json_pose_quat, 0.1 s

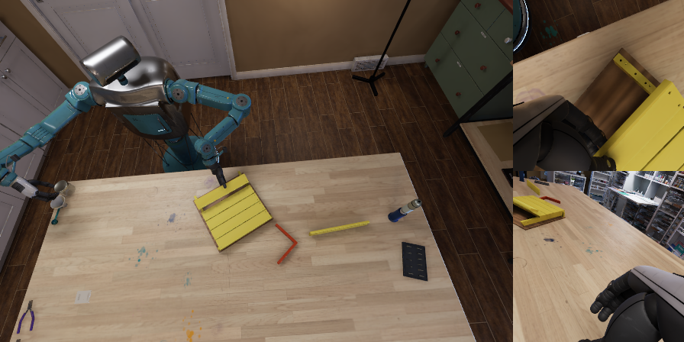R 576 -329 204, -31 25 -92, 78 62 -9, 36, tips 15 22 124, 21 72 125, 5 72 126. L 509 445 88, 84 42 -36, 31 17 93, 5, tips 15 -35 124, 21 -56 125, 4 -55 125. Base. Camera 970 676 1157, -45 -6 -89, -2 100 -6
{"right": {"position": [0.576, -0.329, 0.204], "rotation": [0.196, -0.432, -0.879, -0.046], "gripper": 0.036, "thumb": [0.015, 0.022, 0.124], "index": [0.021, 0.072, 0.125], "middle": [0.005, 0.072, 0.126]}, "left": {"position": [0.509, 0.445, 0.088], "rotation": [0.301, 0.429, 0.703, 0.482], "gripper": 0.005, "thumb": [0.015, -0.035, 0.124], "index": [0.021, -0.056, 0.125], "middle": [0.004, -0.055, 0.125]}, "base": [0.000, 0.000, 0.000]}

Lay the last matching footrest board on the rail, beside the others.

{"right": {"thumb": [0.015, 0.021, 0.124]}, "left": {"position": [0.508, 0.445, 0.081], "rotation": [0.301, 0.428, 0.703, 0.481], "gripper": 0.000, "thumb": [0.015, -0.054, 0.118], "index": [0.021, -0.047, 0.122], "middle": [0.004, -0.045, 0.120]}}
